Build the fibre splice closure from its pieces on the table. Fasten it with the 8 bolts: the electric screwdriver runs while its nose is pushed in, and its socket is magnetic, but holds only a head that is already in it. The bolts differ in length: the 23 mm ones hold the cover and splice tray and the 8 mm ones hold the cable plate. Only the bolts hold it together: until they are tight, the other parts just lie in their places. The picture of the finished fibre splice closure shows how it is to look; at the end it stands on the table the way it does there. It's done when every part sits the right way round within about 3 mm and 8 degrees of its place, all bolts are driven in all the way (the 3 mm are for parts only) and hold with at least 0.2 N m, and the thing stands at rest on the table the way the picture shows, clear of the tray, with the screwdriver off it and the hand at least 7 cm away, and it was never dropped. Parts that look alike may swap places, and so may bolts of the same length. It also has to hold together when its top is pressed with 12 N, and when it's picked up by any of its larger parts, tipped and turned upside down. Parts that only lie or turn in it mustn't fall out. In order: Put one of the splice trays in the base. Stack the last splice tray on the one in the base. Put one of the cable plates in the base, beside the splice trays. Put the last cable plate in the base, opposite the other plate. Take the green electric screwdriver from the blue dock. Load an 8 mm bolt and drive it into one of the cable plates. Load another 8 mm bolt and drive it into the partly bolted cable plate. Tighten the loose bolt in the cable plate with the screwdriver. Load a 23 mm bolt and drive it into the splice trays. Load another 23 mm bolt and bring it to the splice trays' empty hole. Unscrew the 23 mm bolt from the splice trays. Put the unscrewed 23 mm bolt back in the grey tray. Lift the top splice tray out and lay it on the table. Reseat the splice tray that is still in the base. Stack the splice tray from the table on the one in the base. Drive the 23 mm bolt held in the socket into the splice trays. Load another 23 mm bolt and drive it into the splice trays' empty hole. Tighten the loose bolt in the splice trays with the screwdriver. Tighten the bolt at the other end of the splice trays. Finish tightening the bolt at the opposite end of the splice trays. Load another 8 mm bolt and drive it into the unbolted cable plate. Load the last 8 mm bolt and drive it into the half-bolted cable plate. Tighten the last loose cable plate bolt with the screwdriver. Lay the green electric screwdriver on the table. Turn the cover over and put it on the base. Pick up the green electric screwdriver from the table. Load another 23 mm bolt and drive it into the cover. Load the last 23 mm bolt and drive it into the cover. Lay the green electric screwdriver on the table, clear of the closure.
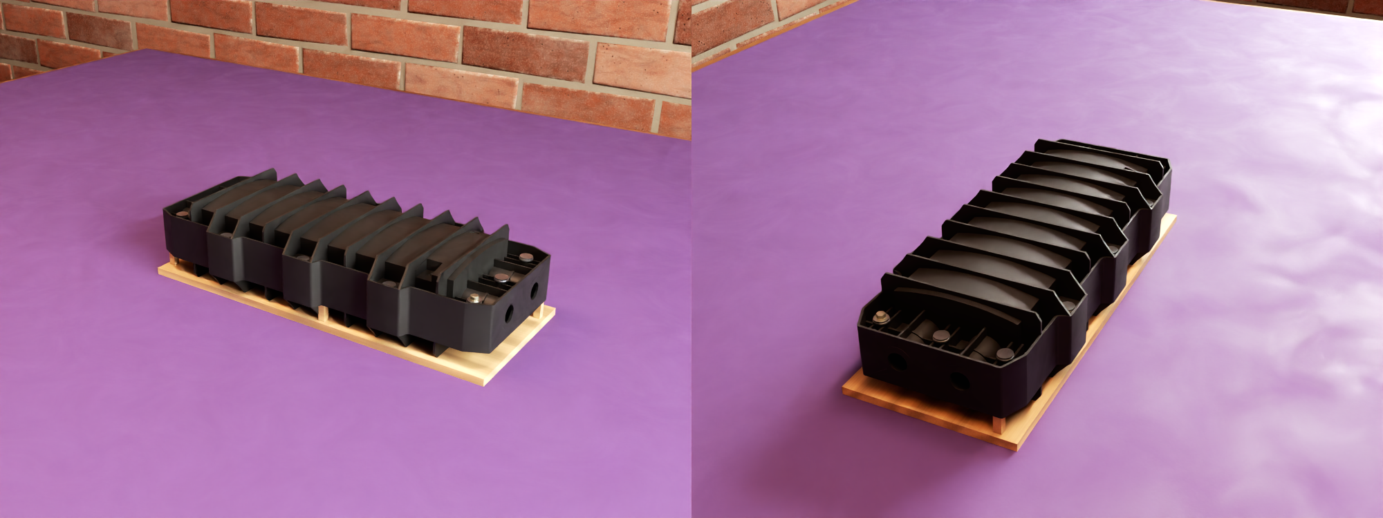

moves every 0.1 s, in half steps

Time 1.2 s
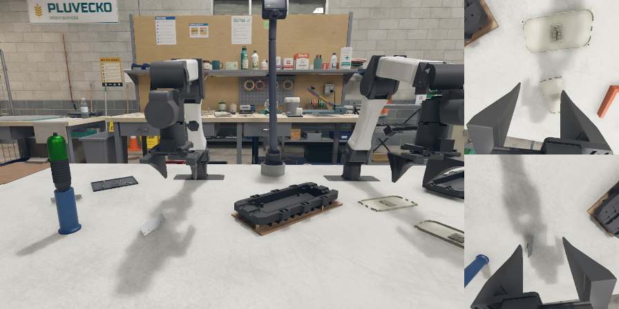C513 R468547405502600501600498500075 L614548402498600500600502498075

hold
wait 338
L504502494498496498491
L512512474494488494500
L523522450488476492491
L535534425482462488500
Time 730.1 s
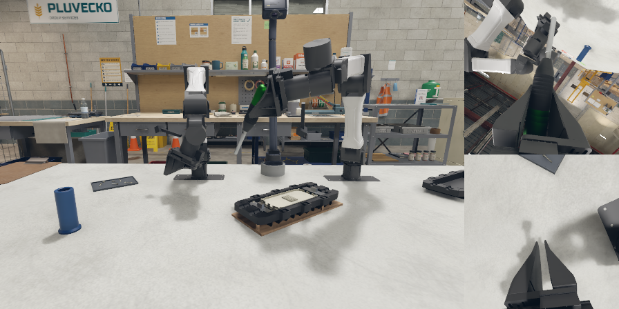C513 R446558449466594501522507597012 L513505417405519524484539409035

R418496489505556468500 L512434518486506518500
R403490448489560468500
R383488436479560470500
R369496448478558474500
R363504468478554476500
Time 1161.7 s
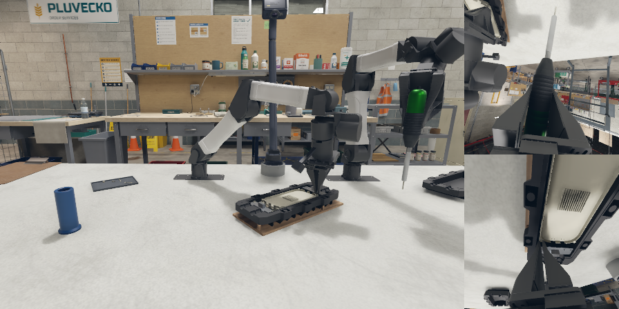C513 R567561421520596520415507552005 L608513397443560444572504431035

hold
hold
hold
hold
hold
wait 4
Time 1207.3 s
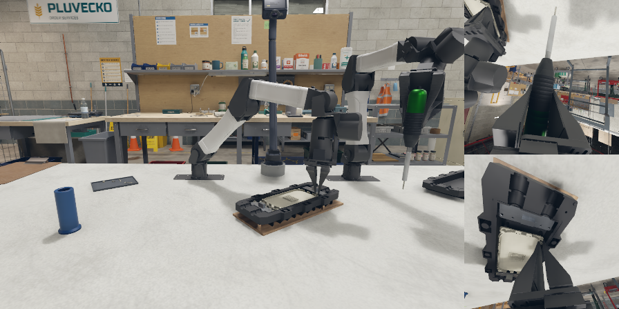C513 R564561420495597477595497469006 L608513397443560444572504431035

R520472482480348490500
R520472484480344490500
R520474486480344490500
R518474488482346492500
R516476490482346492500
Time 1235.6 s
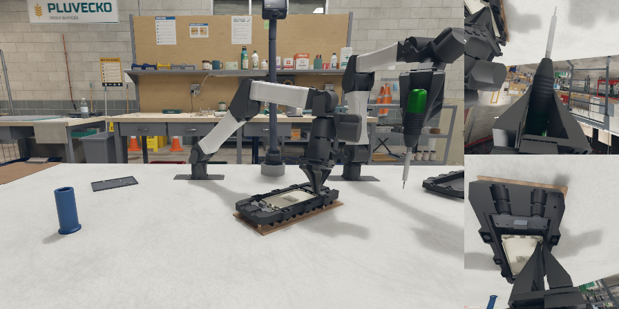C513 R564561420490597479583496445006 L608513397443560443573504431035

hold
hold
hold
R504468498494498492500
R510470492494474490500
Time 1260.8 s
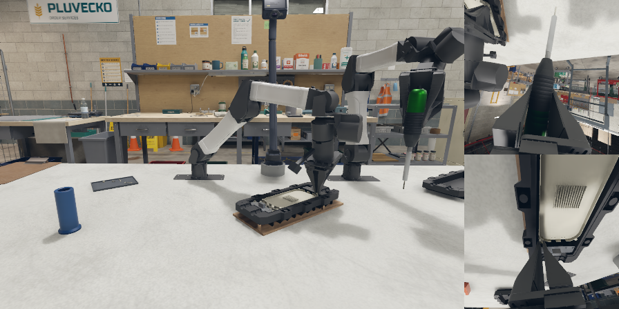C513 R567561420523595521420506560006 L608513397444560443573503431035

hold
hold
hold
hold
hold
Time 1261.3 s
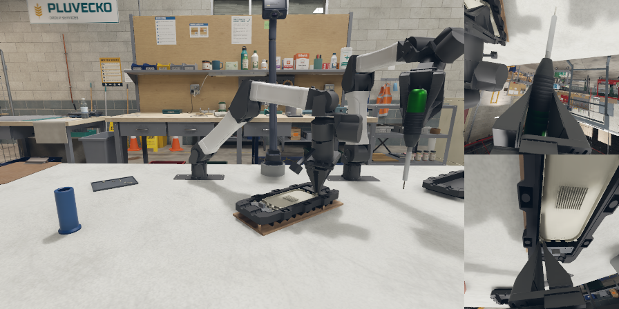C513 R567561420522595521419506558006 L608513397444560443573503431035

hold
hold
hold
hold
hold
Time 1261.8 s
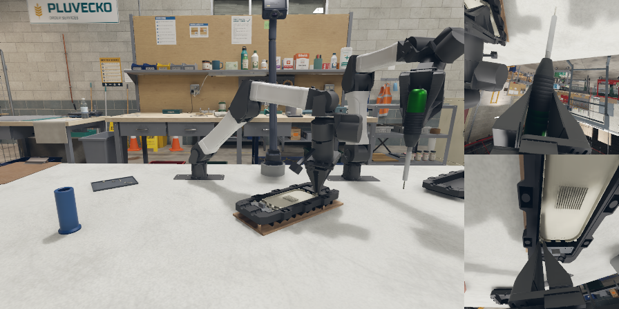C513 R567561420522595521419506558006 L608513397444560443573503431035

hold
hold
hold
hold
hold
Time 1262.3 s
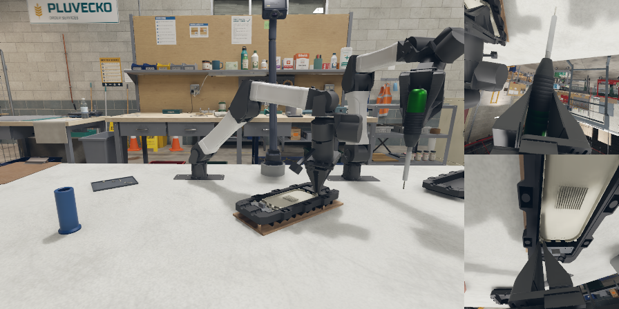C513 R567561420522595521419506558006 L608513397444560443573503431035

hold
R502514504506498500515
R502514504506498500511
hold
hold
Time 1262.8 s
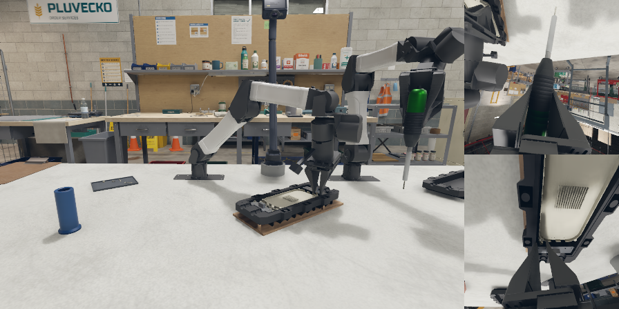C513 R567561421523595521419506558017 L608513397444560443573503431035

hold
hold
hold
hold
R500514502
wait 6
R504500496500518500500
R510480486494550496500
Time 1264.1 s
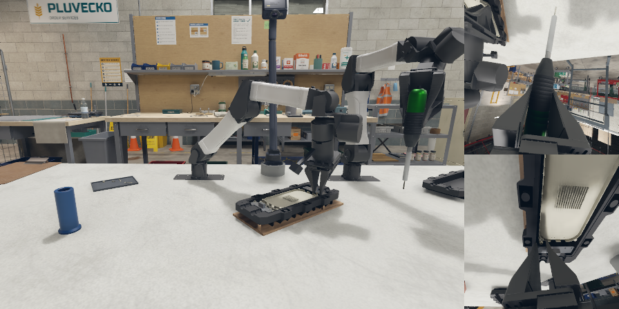C513 R567561420523595521419506558017 L608513397444560443573503431035

R514468482494588492500
R516466480496622490500
R512466482498642490500
R512466484500650488500
R512466488502652488500
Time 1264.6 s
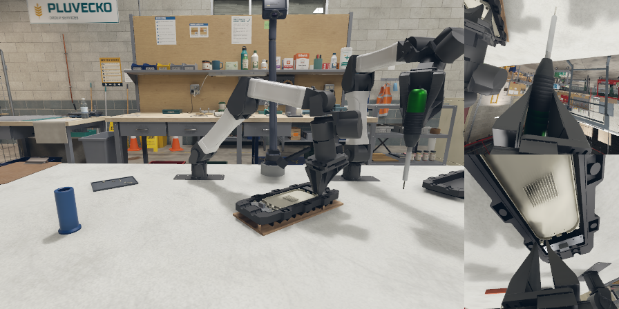C513 R567561419530595508462504592017 L608513397444560443573503431035

R510468492502652488500
R508470494504650488500
R506474496504650488500
R500486498504650494500
R494506502506650502500
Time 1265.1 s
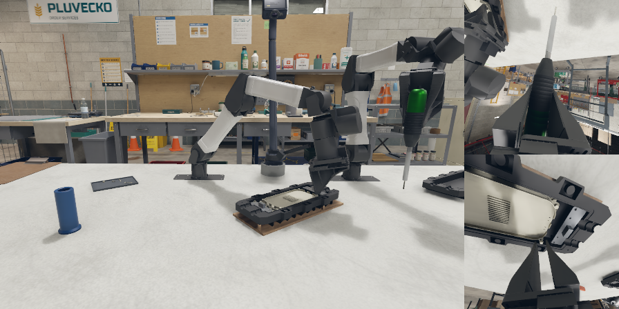C513 R566560419529595490533500594017 L608513397444560443573503431035

R492512506506650504500
R490512508506650506500
R486512510506650506500
R484512512506650508500
R486512510506650508500
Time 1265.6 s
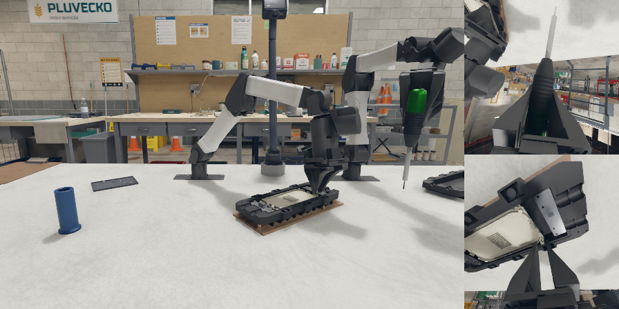C513 R564560420512596476594497534017 L608513397444560443573503431035

R488516510506648508500
R488518510504642508500
R488518510504632508500
R492518506502606508500
R500516502502572506500
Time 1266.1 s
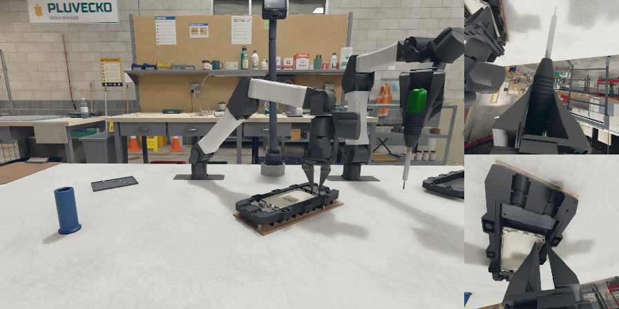C513 R564561421493597477592497461017 L608513397444560443573503431035

R502514500
hold
hold
hold
hold
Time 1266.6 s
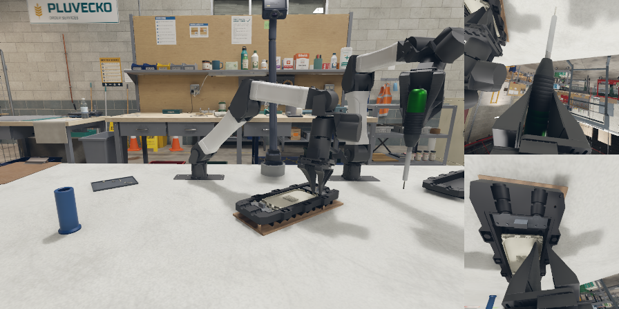C513 R564561421490597479584497446017 L608513397444560443573503431035

hold
hold
hold
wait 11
R500512502500502506483
hold
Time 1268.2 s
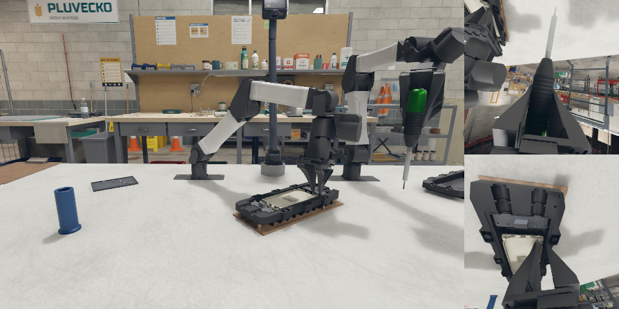C513 R564561421490597479584497445010 L608513397444560443573503431035

hold
hold
hold
hold
hold
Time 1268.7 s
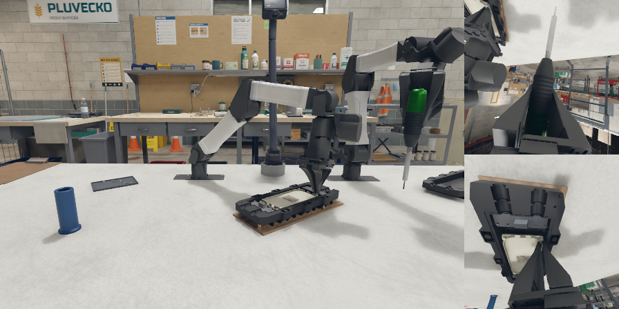C513 R564561421489597479583497445006 L608513397444560443573503431035

hold
hold
hold
hold
hold
